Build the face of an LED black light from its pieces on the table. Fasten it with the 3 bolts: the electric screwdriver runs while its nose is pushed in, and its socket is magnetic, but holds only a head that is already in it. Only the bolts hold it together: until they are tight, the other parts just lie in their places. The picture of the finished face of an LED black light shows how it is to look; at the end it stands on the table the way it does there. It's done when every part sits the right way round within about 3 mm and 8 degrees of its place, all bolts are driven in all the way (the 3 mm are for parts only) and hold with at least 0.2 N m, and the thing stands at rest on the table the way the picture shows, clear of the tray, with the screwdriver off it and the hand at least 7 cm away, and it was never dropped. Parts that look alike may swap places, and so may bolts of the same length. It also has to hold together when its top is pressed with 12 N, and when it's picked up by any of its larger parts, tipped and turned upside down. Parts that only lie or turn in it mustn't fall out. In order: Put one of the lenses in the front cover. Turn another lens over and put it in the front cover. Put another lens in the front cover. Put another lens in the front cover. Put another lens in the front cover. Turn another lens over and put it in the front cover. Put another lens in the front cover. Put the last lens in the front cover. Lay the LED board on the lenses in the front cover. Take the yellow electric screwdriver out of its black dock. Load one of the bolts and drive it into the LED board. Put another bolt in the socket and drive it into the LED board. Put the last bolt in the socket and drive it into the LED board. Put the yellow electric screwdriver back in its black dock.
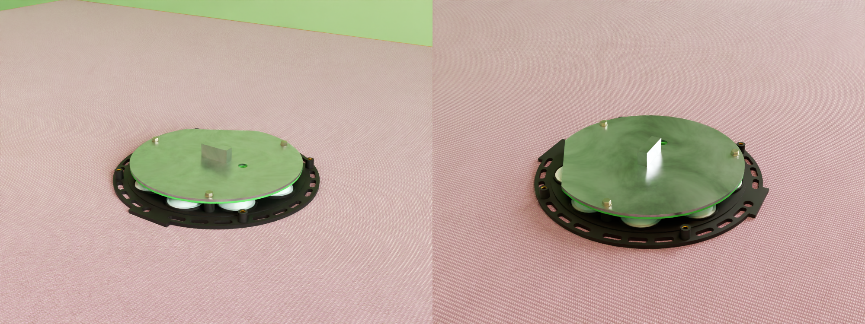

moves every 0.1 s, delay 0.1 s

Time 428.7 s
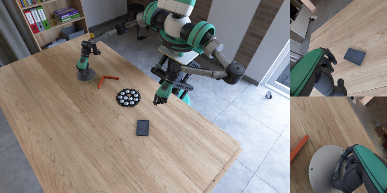C548 R388734516492600502475500403012t517528607i518565608m507545563r490543556l478541551e449686604 L524706431499600499558501581026t516481606i516425607m506456574r490460566l479461560e624666451

hold
hold
hold
hold
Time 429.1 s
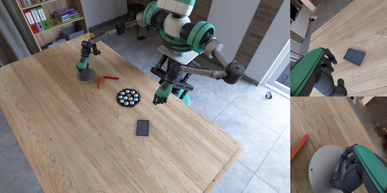C548 R387734517492600502475500403012t517528607i518565608m507545563r490543556l478541551e449686604 L524706431500600499558501581026t516481606i516425607m506456574r490460566l479461560e624666451

hold
hold
R501499499
R506499494500502500500
R513499488500505500500
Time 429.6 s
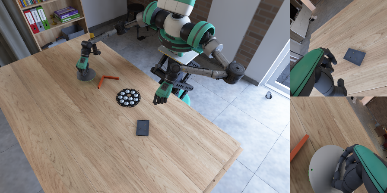C548 R388734516492600502474500403012t517528607i518565608m507545563r490543556l478541551e449686604 L524706431500600499558501581026t516481606i516425607m506456574r490460566l479461560e624666451

R522501481499509499500
R529501475499511499500
R534502471499513499500
R537501470499515499500
